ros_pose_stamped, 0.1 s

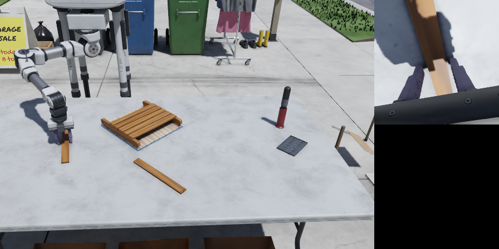R 752 -68 781, 0 0 -100, -22 98 0, 46. Base. Camera 2086 416 1727, -84 7 -54, 7 100 2
pose: {position: {x: 0.7521, y: -0.0680, z: 0.7806}, orientation: {x: 0.109, y: -0.994, z: 0.000, w: 0.001}}
gripper: {position: 0.0460}
base: {forward: 0.0000, left: 0.0000, turn_left: 0.000}

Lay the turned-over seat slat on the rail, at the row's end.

pose: {position: {x: 0.7587, y: -0.0658, z: 0.7806}, orientation: {x: 0.109, y: -0.994, z: 0.001, w: -0.002}}
base: {forward: 0.0000, left: -0.0001, turn_left: -0.001}
